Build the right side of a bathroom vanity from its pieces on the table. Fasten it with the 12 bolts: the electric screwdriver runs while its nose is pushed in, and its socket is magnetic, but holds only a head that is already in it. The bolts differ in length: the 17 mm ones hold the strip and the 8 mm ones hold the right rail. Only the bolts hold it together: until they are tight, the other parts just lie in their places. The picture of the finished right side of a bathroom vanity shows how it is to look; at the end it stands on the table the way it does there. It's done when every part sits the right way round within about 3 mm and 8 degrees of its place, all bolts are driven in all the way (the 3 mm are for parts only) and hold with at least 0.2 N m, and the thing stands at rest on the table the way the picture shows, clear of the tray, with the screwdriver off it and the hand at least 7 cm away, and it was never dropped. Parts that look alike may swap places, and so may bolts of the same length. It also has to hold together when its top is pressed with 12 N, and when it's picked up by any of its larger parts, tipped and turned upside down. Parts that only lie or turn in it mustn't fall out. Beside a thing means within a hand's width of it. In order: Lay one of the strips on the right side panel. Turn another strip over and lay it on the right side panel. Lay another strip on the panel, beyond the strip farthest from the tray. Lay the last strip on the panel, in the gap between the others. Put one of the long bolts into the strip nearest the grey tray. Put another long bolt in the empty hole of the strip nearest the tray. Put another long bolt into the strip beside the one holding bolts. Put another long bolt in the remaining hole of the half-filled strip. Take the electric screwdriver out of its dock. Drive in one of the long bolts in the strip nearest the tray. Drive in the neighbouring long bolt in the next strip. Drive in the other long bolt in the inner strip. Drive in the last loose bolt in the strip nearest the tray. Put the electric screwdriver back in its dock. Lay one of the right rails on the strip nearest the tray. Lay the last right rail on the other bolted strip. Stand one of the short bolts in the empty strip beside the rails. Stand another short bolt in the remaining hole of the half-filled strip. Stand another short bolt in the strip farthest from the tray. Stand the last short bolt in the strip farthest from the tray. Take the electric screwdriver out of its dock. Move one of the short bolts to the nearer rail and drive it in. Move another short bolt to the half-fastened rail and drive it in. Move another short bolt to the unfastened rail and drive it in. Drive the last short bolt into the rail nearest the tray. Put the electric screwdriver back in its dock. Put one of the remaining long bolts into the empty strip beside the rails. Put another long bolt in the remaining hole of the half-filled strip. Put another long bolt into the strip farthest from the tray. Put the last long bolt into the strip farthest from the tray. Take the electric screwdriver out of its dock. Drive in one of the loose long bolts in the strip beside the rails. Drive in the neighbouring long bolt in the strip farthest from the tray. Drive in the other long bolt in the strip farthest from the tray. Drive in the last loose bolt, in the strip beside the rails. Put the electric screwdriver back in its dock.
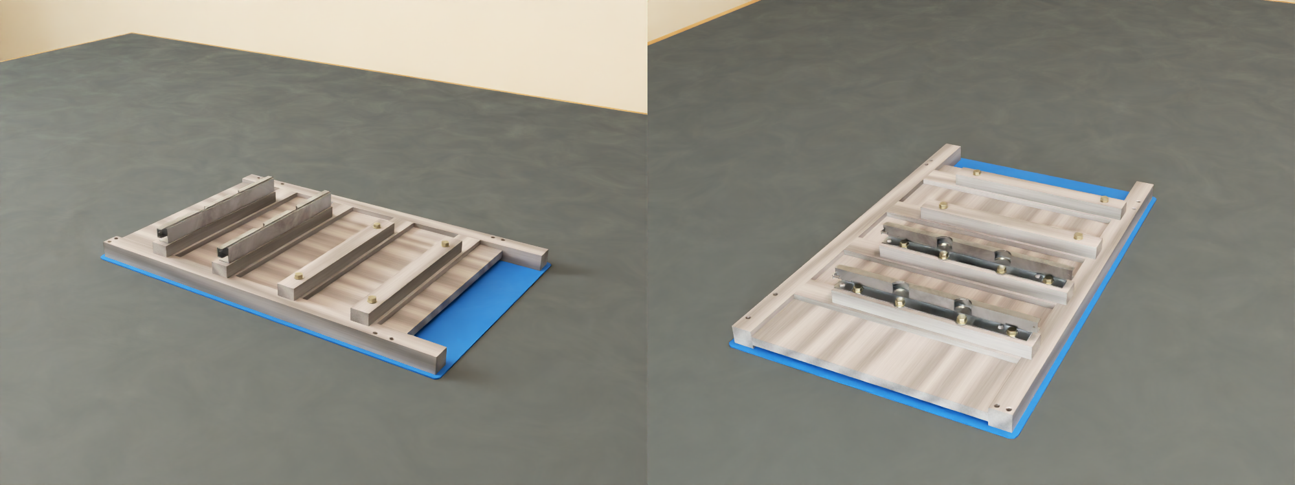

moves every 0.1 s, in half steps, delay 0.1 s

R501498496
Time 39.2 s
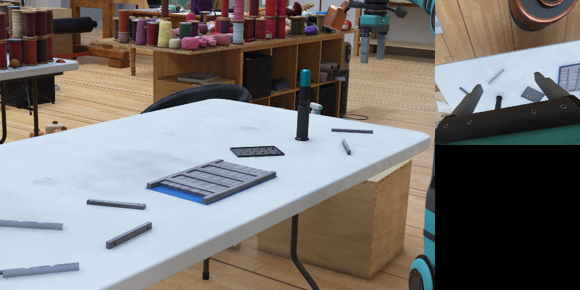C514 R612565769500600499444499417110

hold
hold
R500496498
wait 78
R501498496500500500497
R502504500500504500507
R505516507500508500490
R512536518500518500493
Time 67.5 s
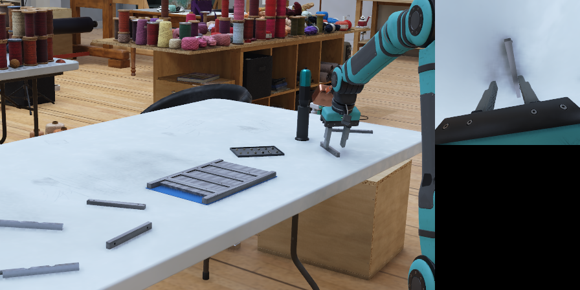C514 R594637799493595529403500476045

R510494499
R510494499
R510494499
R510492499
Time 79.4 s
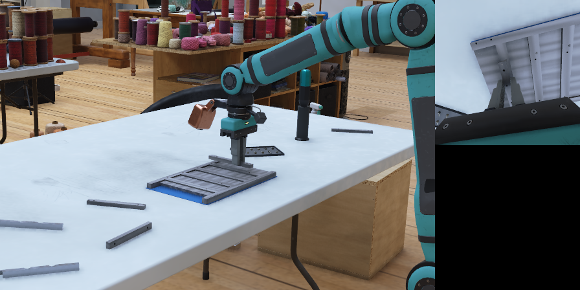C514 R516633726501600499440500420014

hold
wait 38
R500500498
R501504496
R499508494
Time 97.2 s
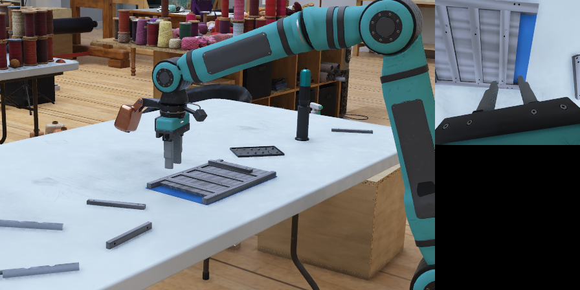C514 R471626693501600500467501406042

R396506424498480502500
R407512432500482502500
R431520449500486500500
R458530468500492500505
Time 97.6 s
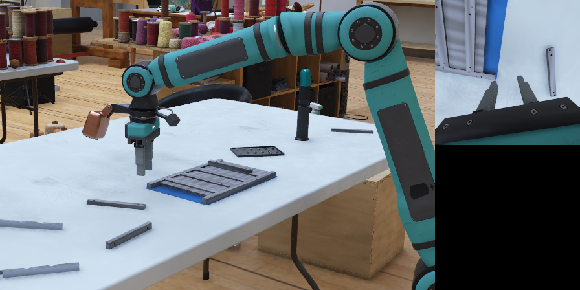C514 R454628680501600500477500403042

R480528485
R493516495498498502500
R498506498498500502497
hold
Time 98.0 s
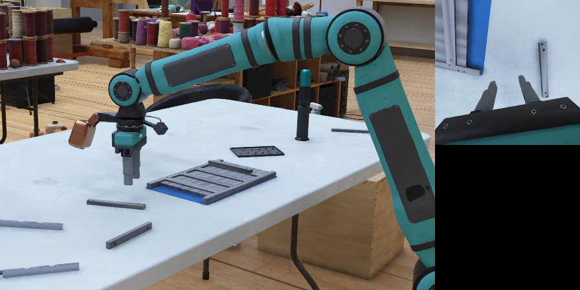C514 R449632676502600500481500402047

hold
hold
hold
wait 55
R502496498500500498503
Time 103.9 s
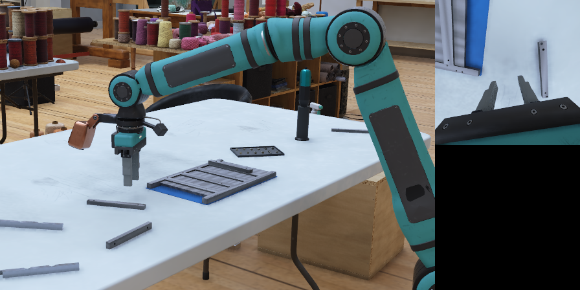C514 R448632676501600499481500402044

R499490490499500494500
R496488473498500486493
R491492448494500473500
R484500427492500460493
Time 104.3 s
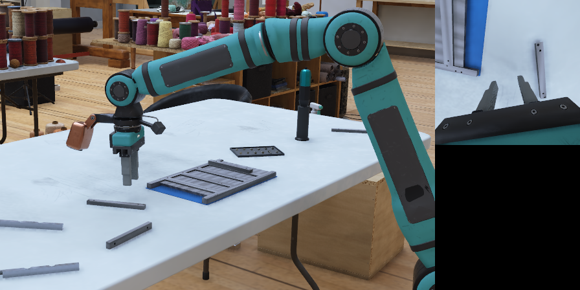C514 R448631674505600499481500402040

R481506410489500450500
R481514408489500448500
R485524421490500456500
R491530440493500467500
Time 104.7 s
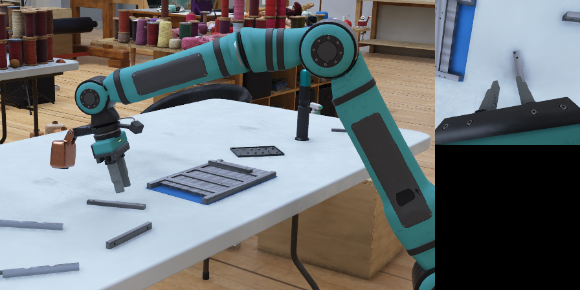C514 R445633661530595494481500402036

R497532465
R499528482497500490503
hold
R502508498500500498495
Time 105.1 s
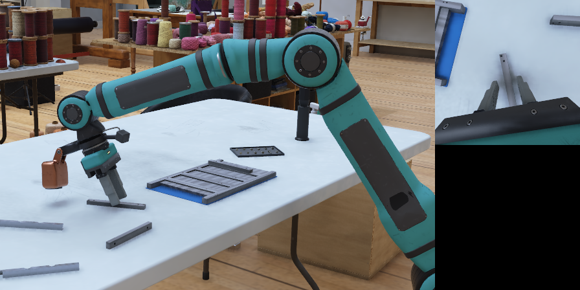C514 R444638655541591492481500402039

R502500500500500500500
hold
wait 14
R502498500500500500466
hold
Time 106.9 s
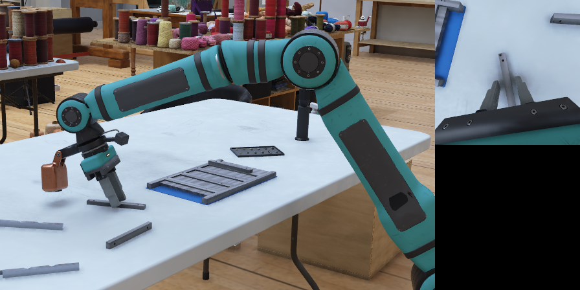C514 R444639655541591492481500402034

hold
hold
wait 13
R504490501
R504478501
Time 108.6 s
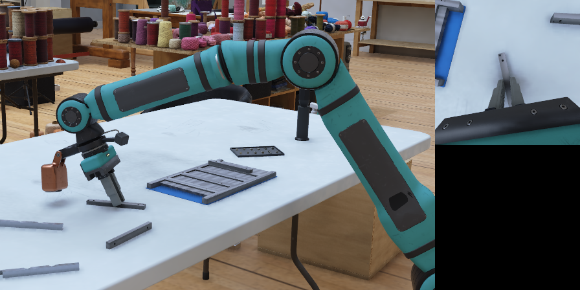C514 R444639655541591492481500402013

R502458500499498504500
R502438502501494508500
R499432506501482520500
R495440509504466539500
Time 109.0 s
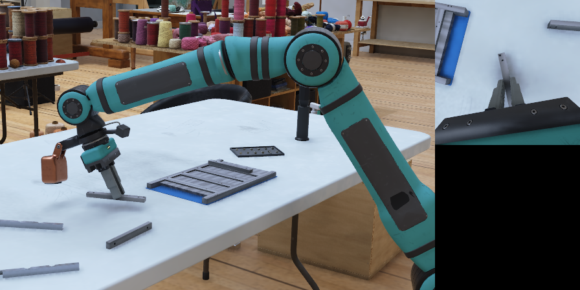C514 R444633655539592493483500402013

R492456511504452555500
R490472513500444567500
R490484511495440572500
R488490510489438573500
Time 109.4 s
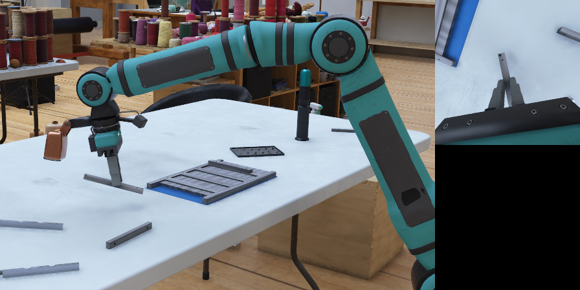C514 R442627656513599500507499400013

R491490507483436572500
R492488503477436571500
R494486501472438569500
R496486499466438566500
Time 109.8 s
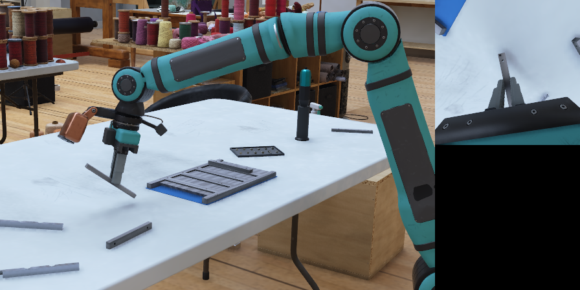C514 R441626657477597487542498409013

R498486500461440561500
R500484498455438558500
R503482496449438555500
R505478495444438550500
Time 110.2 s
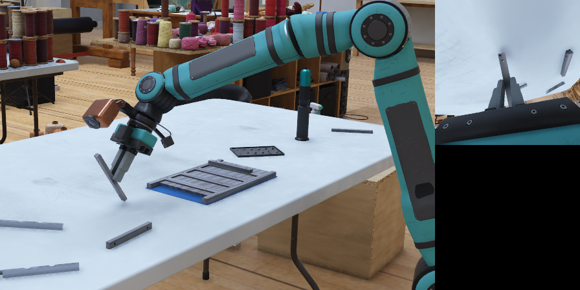C514 R440624656458580456570498429013

R507476497441440546500
R508480497442444538500
R508490499451454529500
R508506499467470517500
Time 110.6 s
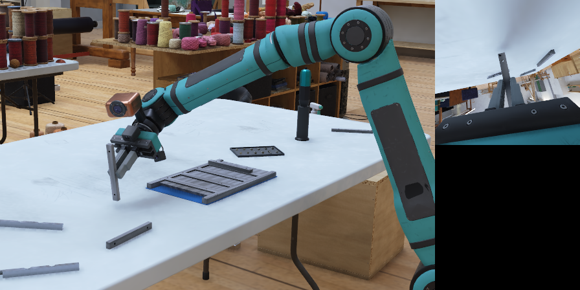C514 R441621655462552423589499455013

R506514499480482509500
hold
hold
hold
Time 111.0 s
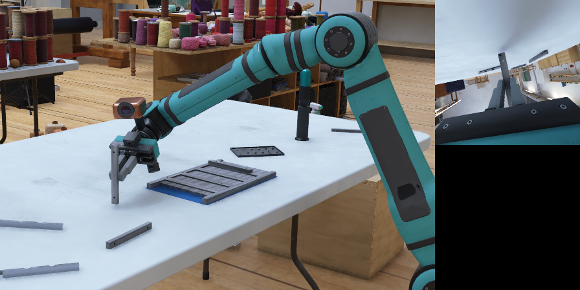C514 R442623655468540414593500465013

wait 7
R502498500
R502500500
R502502500
R502502500
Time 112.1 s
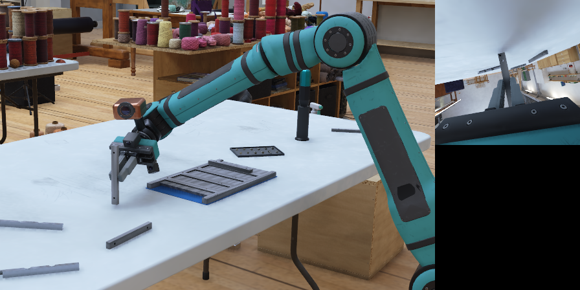C514 R442623655468540414594499465013

R502502500
R502502500
R502504500
hold
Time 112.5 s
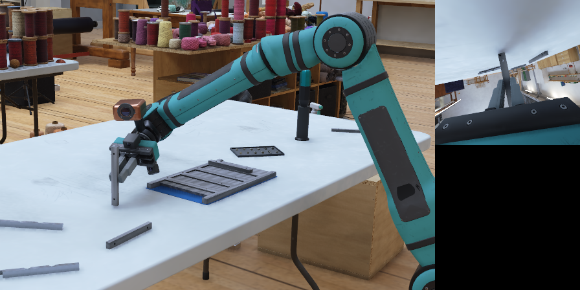C514 R442624655468540414594500465013

R502504498
hold
R502504498
R502498500
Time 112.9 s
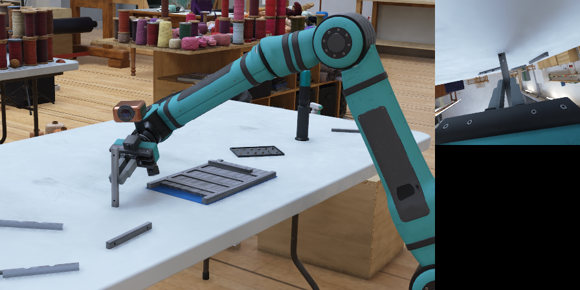C514 R442625655468540414594500465013

hold
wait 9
R502498500500500500523
hold
hold
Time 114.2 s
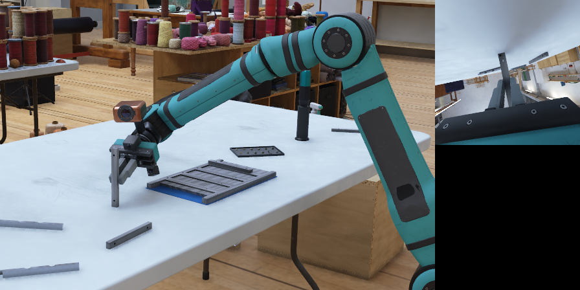C514 R442625655468540414594499465017

R502496498
R502496498500506500500
R502496498500516500500
R502496498500532500500
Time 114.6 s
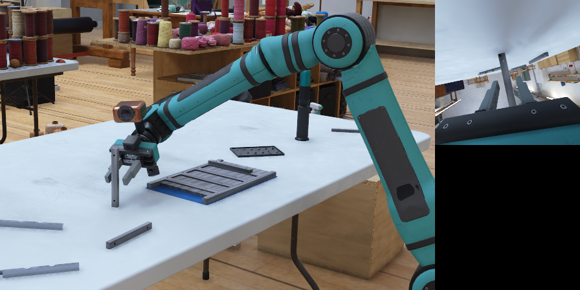C514 R442625655468540414593499464036

R502494498502552500500
R500494498502568502500
R502494498502582502500
R502496500500592500500
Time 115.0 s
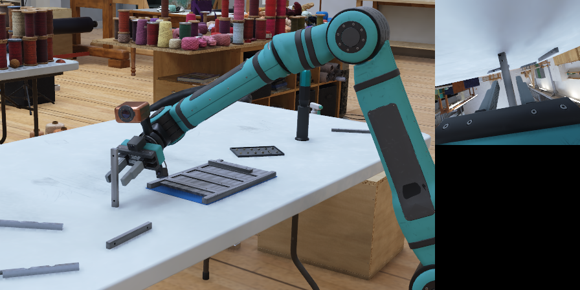C514 R441625655449540424583499445036

R502496502500596500500
R504498503500594500500
R506498503502586500500
R508500503502578500500
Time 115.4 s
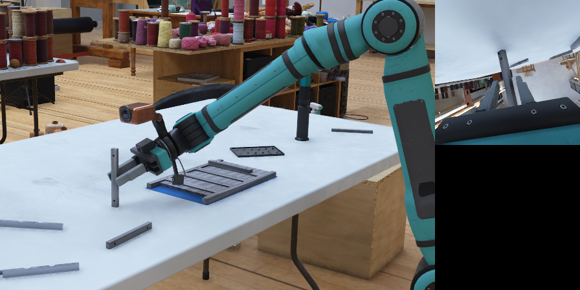C514 R440624654419539456548499412036

R508500501500568498500
R506500501500558498500
R506500499500550498500
R504500499500542498500
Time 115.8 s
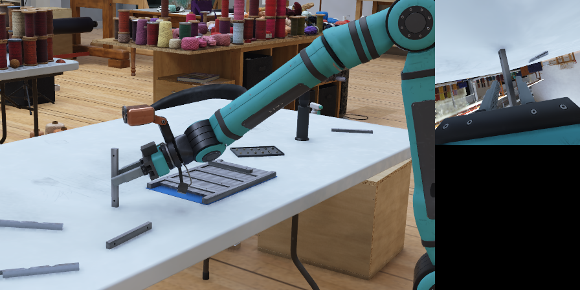C514 R440624655408539490511500401036

R506500499500532498500
R506500501498522498500
hold
R504496503
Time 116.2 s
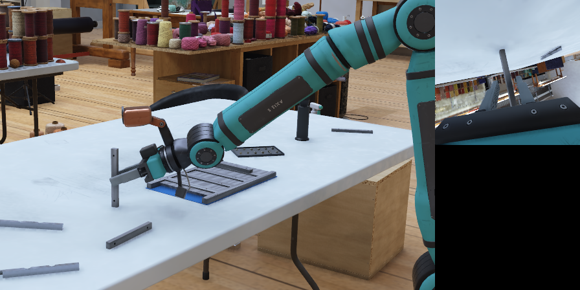C514 R440624655408539508491500400036

R502496502500504500500
hold
R502496500
hold
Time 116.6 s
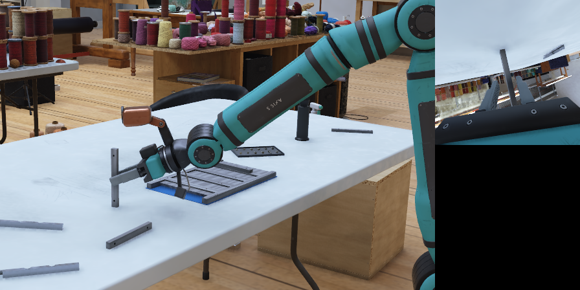C514 R440624656409540511488499401036

hold
hold
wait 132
R502496500500496500506
R502496500499490496500
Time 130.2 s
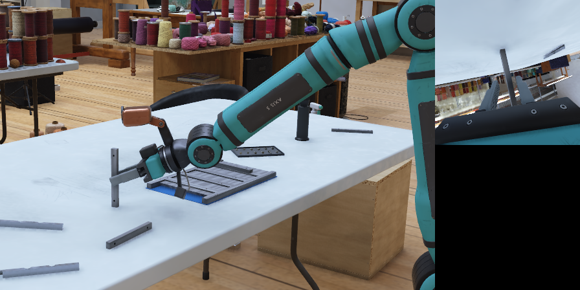C514 R440624656409540511488499401036

R502494500499484494507
R502494500499482490500
R502494500500480488500
R502494498500478486505
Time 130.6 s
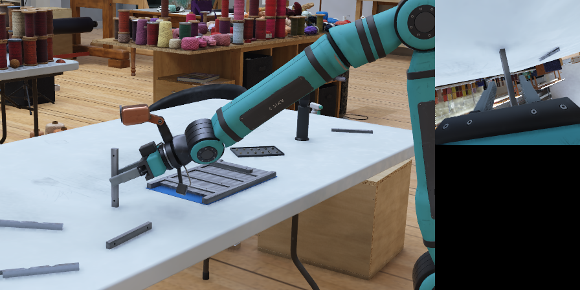C514 R440624655410543503496499400049

R502492498500480484500
R504494501501482482500
R504492499501484480504
R504492501501486478500
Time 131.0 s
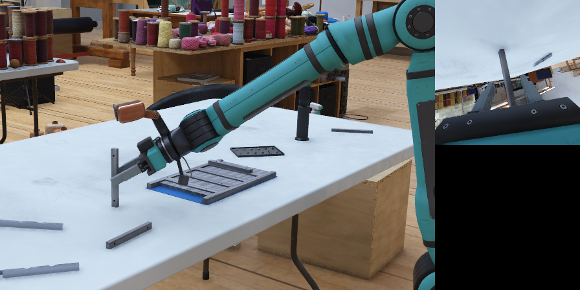C514 R440623655414551493507499400058

R504492501502488474500
R504490503502494470500
R504492501503498468500
R504490501503504466500
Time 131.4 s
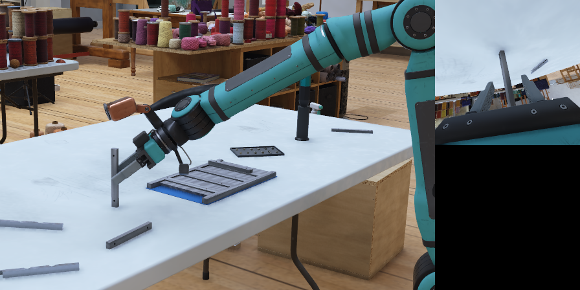C514 R441622654423563489513499401058

R504490503503508466505
R504490503503514468500
R502490502502518470500
R502490502502524474497
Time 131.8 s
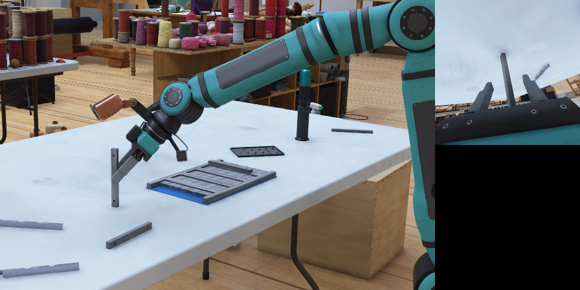C514 R441622655436576493508498400063

R504492503501528478500
R504492503501532482500
R504494501500532486500
R502494500500534488500
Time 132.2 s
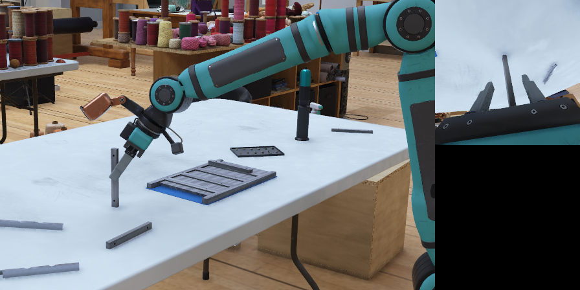C514 R441621655445584503493499400060

R502496498499534490500
R502496498499536494500
R500496500500536498500
R502496500502544502500
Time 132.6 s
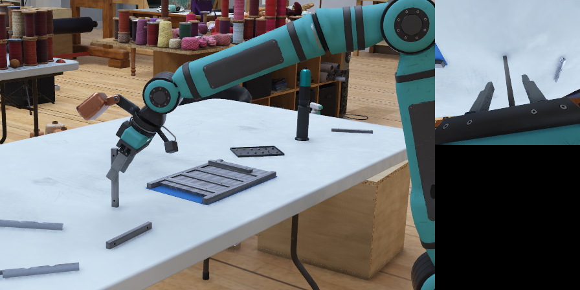C514 R441621655451586513474500403060

R502498498503550507500
R502500498507558509500
R502500500508564513496
R502502500512566516500
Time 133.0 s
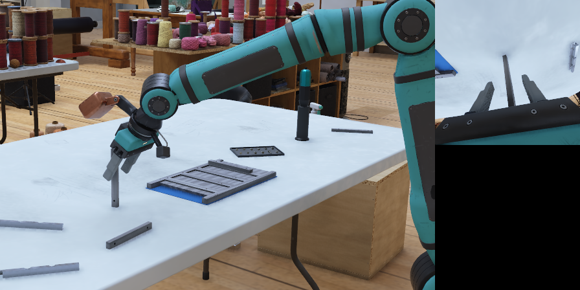C514 R441621655454585527449500414060

R500502500517566519497
R502504500521564519500
R500504498525564520496
R502504500528562518500
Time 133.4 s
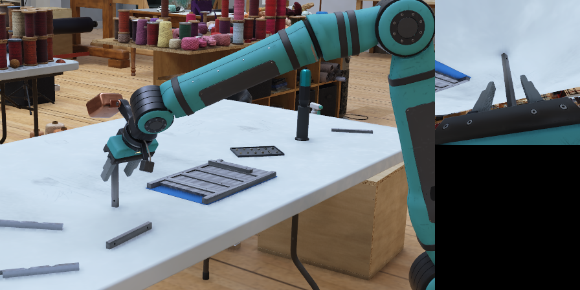C514 R442622655461577550422501437050

R502502500530562517497
R502502500532562515500
R502504500533564511496
R502506500533564509500
